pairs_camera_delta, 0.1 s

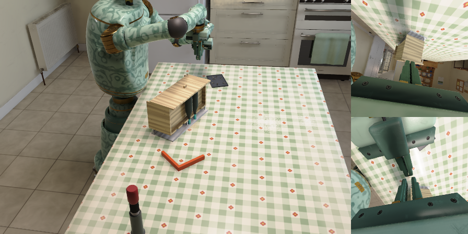R 116 -338 1889, 4 84 54, 96 12 -26, 12. L 123 -319 1924, -23 86 -45, 96 12 -26, 2. Base. Camera 1723, -4 -84 -54

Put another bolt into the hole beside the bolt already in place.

R: position x=+1 y=+8 z=+4 | L: position x=+0 y=+0 z=+0 grip=-1
